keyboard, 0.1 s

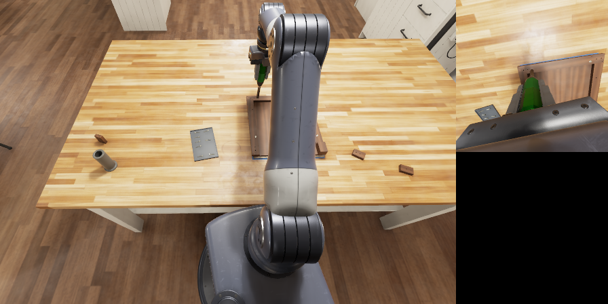R 133 568 695, -1 100 0, 99 1 16, 30. Base. Camera 1481, 0 86 51, 100 0 0

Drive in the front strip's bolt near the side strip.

> x30
